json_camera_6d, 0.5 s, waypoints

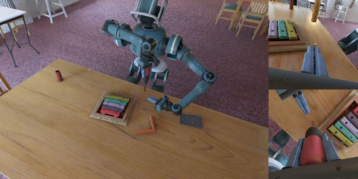R 76 -95 1102, -3 73 68, -79 40 -47, 35. L 112 63 1219, -76 -31 58, 65 -49 58, 2. Base. Camera 1718, 3 -74 -67
{"right": {"position": [0.076, -0.095, 1.102], "rotation": [0.610, 0.554, -0.566, -0.791, 0.397, -0.465], "gripper": 0.035}, "left": {"position": [0.112, 0.063, 1.219], "rotation": [-0.102, -0.813, -0.574, 0.646, -0.493, 0.583], "gripper": 0.002}, "base": [0.000, 0.000, 0.000]}

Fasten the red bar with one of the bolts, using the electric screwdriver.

{"right": {"position": [0.076, -0.095, 1.101], "rotation": [0.603, 0.557, -0.570, -0.797, 0.392, -0.460], "gripper": 0.000}, "left": {"position": [0.081, 0.056, 1.226], "rotation": [-0.088, -0.799, -0.594, 0.643, -0.502, 0.579], "gripper": 0.000}, "base": [0.000, 0.000, 0.000]}
